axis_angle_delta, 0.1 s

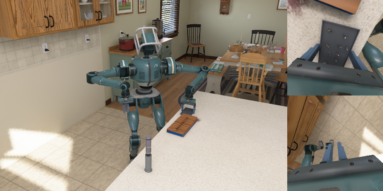R 401 -249 132, 0 0 -100, 12 -99 0, 17. L 285 323 13, 0 -1 -100, -65 -76 1, 96. Base. Camera 2105 -468 985, -90 19 -39, 21 98 0

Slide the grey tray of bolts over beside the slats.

right position: 0.0 0.0 0.0
left position: 0.0 0.0 -0.1; rotation: -0.40 0.85 0.35 0.1; gripper: 11.0
base: 0.0 0.0 0.0
